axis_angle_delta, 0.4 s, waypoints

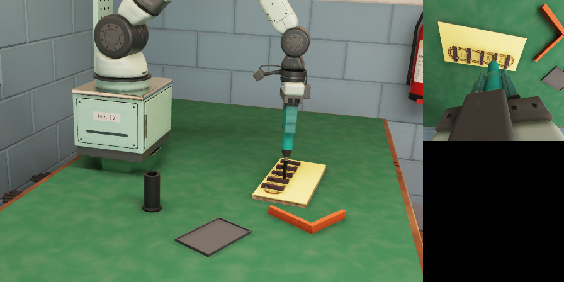R 474 -40 174, 1 0 -100, 22 -97 0, 34. Camera 577 -1385 552, -21 93 -31, 97 24 4

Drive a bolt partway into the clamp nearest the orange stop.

position: 0.0 0.0 -0.2; rotation: -0.23 -0.87 -0.44 0.2; gripper: 0.0
